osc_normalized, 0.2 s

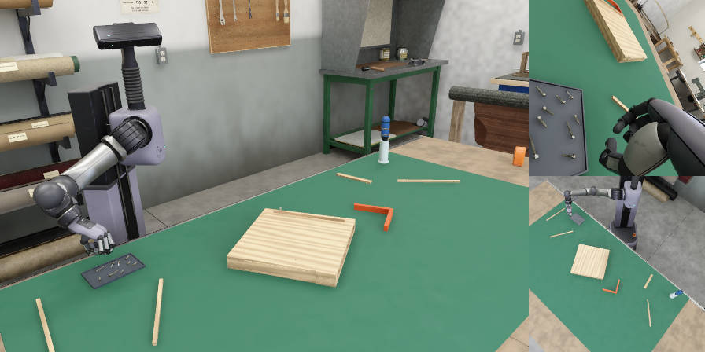R 168 -621 82, 0 -4 -100, 100 2 0, 3, tips 15 28 90, 15 51 92, 5 36 62, -8 34 55. Base. Camera 732 -1494 654, -13 92 -37, 99 12 -4

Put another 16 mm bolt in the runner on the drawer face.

[-0.051, -0.040, -0.191, 0.023, -0.010, 0.009, 0.93, 0.000, 0.000, 0.000, 0.000, 0.000, 0.000, 0.000, 0.000, 0.000, 0.000, 0.000, 0.000, 0.000, 0.000, 0.000]
